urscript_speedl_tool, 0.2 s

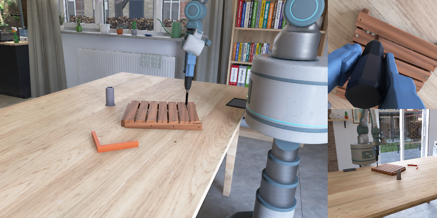R 114 219 1144, -4 100 0, 10 0 -99, 29. Base. Camera 405, 1 32 95, 100 -3 0

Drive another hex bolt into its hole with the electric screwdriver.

speedl(in_tool([-0.004, 0.002, -0.039, 0.00, 0.00, 0.00]), a=5)
rq_move(255)
set_base([0.000, 0.000, 0.00])
